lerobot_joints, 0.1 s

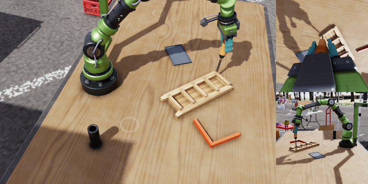R joints -15 33 5 72 -22 71 -21, 524 171 193, 22 8 -97, 35 -94 0, 39. Camera 374 -795 888, -16 65 -74, 97 24 1
{"j1.pos": -14.9, "j2.pos": 33.2, "j3.pos": 4.6, "j4.pos": 72.2, "j5.pos": -22.4, "j6.pos": 71.4, "j7.pos": -20.5, "grip.pos": 41}

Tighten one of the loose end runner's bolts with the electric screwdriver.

{"j1.pos": -14.9, "j2.pos": 33.4, "j3.pos": 4.7, "j4.pos": 73.2, "j5.pos": -22.0, "j6.pos": 70.1, "j7.pos": -20.0, "grip.pos": 31}
